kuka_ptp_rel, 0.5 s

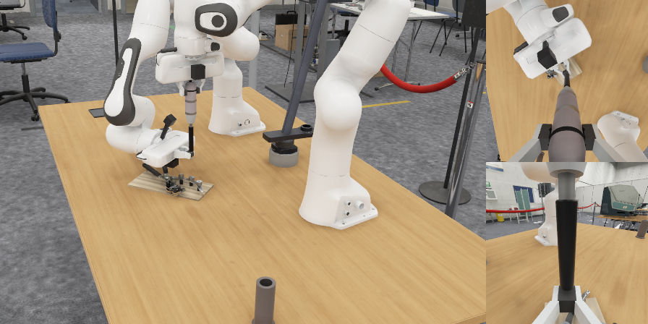R joints 23 40 9 118 79 87 22, 365 76 870, -64 77 -2, 77 64 0, 0. L joints 27 -23 15 146 8 57 -43, 361 81 1068, 0 -1 -100, -98 -18 1, 32. Camera 856 1510 1522, -39 -83 -41, -91 41 4

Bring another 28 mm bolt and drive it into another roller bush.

R: GRIP(0.3)
L: PTP_REL {A1 -0.01, A2 -0.27, A3 -0.14, A4 -0.18, A5 -0.02, A6 0.46, A7 -0.11}
L: GRIP(0.0)
